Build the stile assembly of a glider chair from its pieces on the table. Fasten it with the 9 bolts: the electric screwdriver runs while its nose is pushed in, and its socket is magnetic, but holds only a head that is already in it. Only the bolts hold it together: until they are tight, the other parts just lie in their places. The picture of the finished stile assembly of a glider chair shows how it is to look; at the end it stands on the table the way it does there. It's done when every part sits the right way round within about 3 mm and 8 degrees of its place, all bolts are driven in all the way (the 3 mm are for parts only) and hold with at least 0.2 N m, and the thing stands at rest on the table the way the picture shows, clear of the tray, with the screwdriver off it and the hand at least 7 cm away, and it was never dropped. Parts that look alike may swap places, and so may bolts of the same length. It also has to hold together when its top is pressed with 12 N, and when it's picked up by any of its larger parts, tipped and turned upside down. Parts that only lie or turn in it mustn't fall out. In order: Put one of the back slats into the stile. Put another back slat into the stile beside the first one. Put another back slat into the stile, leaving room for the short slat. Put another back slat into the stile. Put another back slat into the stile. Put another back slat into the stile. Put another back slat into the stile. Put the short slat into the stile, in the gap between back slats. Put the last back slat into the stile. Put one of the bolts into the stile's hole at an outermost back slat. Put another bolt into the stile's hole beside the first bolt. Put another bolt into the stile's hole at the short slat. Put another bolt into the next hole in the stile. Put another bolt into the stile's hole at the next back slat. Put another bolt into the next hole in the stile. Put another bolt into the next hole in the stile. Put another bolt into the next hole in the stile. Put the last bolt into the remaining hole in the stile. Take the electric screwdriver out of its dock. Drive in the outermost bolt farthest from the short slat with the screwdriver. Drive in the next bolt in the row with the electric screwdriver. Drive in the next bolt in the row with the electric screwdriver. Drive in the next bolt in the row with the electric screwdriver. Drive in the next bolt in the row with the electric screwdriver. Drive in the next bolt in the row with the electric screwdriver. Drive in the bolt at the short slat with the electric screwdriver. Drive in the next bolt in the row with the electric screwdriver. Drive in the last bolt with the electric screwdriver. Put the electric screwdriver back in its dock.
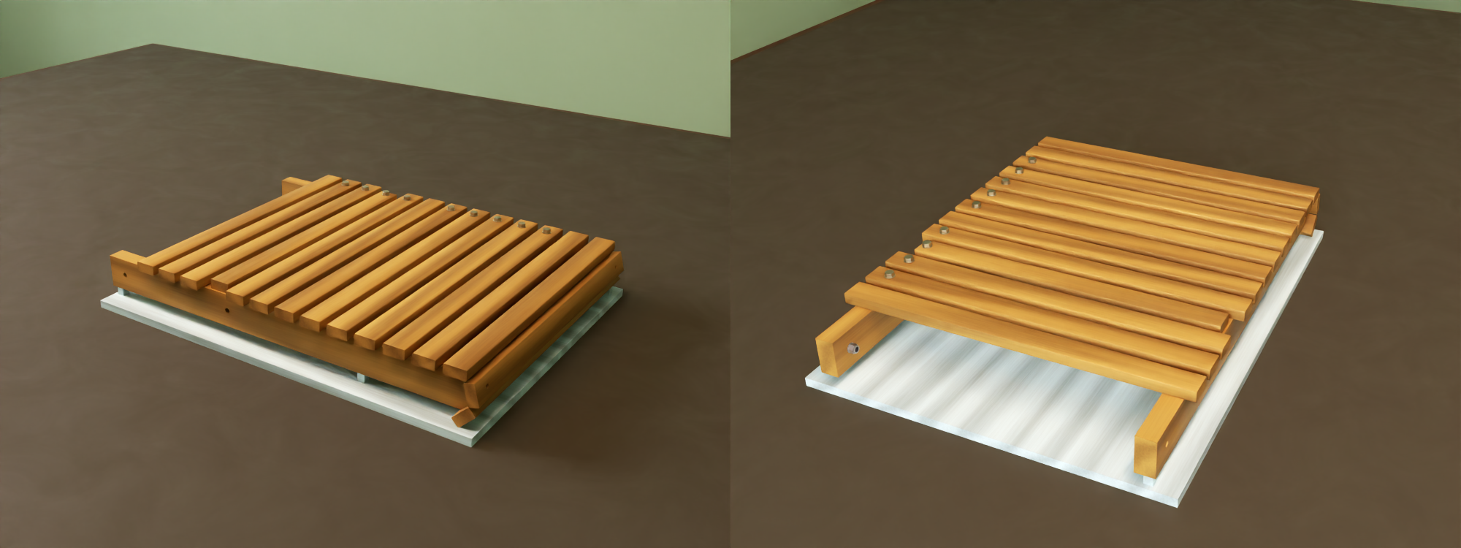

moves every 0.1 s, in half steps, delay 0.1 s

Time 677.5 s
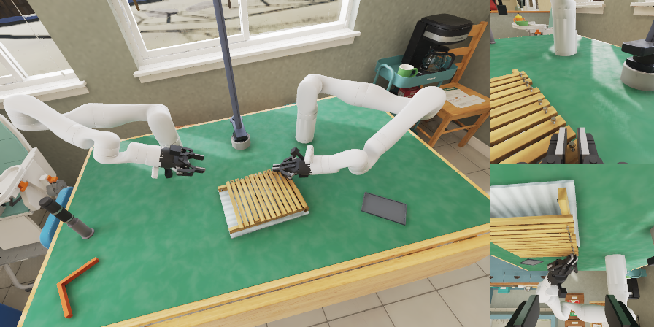C546 R448655398584551517480500598062e309592411 L521684413411533530531499595011e654625425

R446490478496500513500e485502546 L511478482501492496503
R431488472496498515500 L516478467504486495503
R419486469495498519500 L521480450504478493497
R412482465494498521500 L524486430507468490500
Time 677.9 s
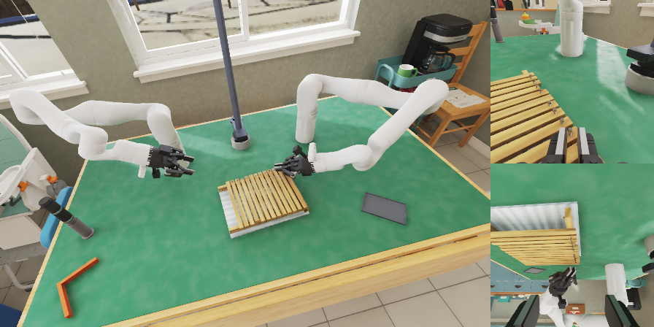C546 R437653393580558515480501598062e307592421 L523680409410535525526497597014e655620428

R408478465495498524500 L526492418510460486500
R407478463495498524500 L528500408510454486500
R406478465495496524500e515464529 L529504406510450486500
R405480467495496524500 L527506412509452490500
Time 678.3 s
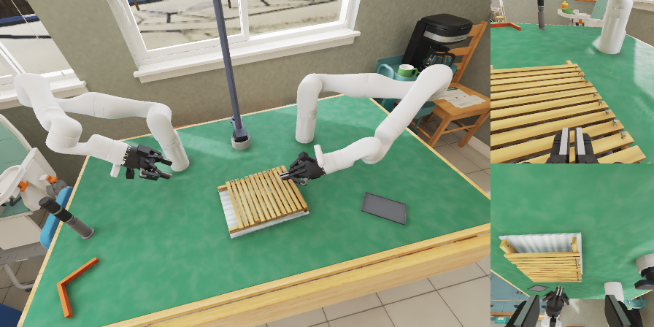C546 R418648386570571513480502598062e309583433 L528678393410542503499490599005e656609433

R405482469495498524500 L523506426507460491504
R405482467495498524500e517468513 L516510442504468493504
R407482463495496526500 L508514459503476497504
R409480464495496526500e517472499 L500516477502486499504
